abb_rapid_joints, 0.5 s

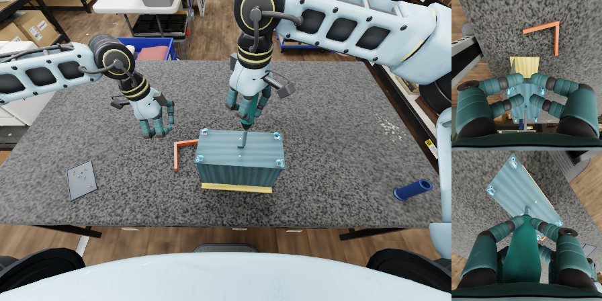R joints 102 26 -86 100 -80 97 120, 437 -51 1111, 2 -1 -100, -70 71 -2, 7, tips 22 -11 128, 19 12 129, -19 4 126, -19 -8 127. L joints 104 54 -107 108 -76 73 47, 455 173 1019, -1 -21 -98, 100 -7 0, 8, tips 19 12 109, 19 -12 109, -19 -12 110, -19 12 110. Torso joints 749. Base. Head 0 58. Camera 123 1 1435, 53 0 -85, 0 -100 0
T_ROB_R: MoveAbsJ [101.5,26.4,-86.2,100.3,-79.8,97.0,119.9], vmax, fine, tool0;
T_ROB_R: g_MoveTo 6.8;
T_ROB_R: Set_thumb [22.4,-11.1,128.2];
T_ROB_R: Set_index [18.6,11.9,129.0];
T_ROB_R: Set_middle [-18.6,4.1,126.0];
T_ROB_R: Set_ring [-18.6,-8.4,127.3];
T_ROB_L: MoveAbsJ [104.0,54.1,-106.8,108.5,-75.7,73.0,47.3], vmax, fine, tool0;
T_ROB_L: g_MoveTo 8.0;
T_ROB_L: Set_thumb [18.6,12.3,109.2];
T_ROB_L: Set_index [18.6,-11.9,109.4];
T_ROB_L: Set_middle [-18.6,-11.6,109.6];
T_ROB_L: Set_ring [-18.6,12.2,109.5];
Set_torso [749.3];
Set_base [0.0,0.0,0.0];
Set_head [0.1,58.1];

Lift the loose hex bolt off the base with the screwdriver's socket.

T_ROB_R: g_MoveTo 0.0;
T_ROB_R: Set_thumb [18.4,8.1,117.8];
T_ROB_R: Set_index [18.6,-20.3,107.3];
T_ROB_R: Set_middle [-18.6,-19.8,109.2];
T_ROB_R: Set_ring [-18.6,18.3,109.1];
T_ROB_L: Set_thumb [18.6,11.9,109.1];
T_ROB_L: Set_index [18.6,-11.2,109.2];
T_ROB_L: Set_middle [-18.6,-11.3,109.5];
T_ROB_L: Set_ring [-18.6,12.3,109.5];
